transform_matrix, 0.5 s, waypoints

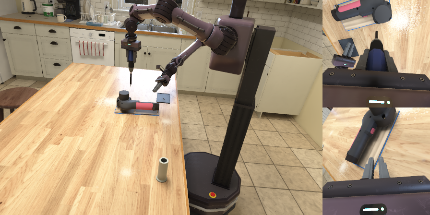R 468 24 86, 23 81 -54, 73 -51 -45, 10. L 595 135 301, 1 -11 -99, 100 8 0, 32. Base. Camera -25 1327 725, 28 -83 -48, -93 -36 9
right matrix: 0.639 0.735 0.228 0.468 0.296 -0.508 0.809 0.024 0.710 -0.449 -0.542 0.086; gripper: 0.010
left matrix: -0.076 0.997 0.007 0.595 0.991 0.076 -0.114 0.135 -0.114 -0.002 -0.993 0.301; gripper: 0.032
base: 0.000 0.000 0.000

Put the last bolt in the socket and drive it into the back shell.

right matrix: 0.984 0.124 0.128 0.439 0.055 -0.893 0.448 -0.005 0.170 -0.434 -0.885 0.079
left matrix: -0.077 0.997 0.012 0.657 0.991 0.078 -0.112 0.179 -0.112 0.003 -0.994 0.260; gripper: 0.000
base: 0.000 0.000 -0.001
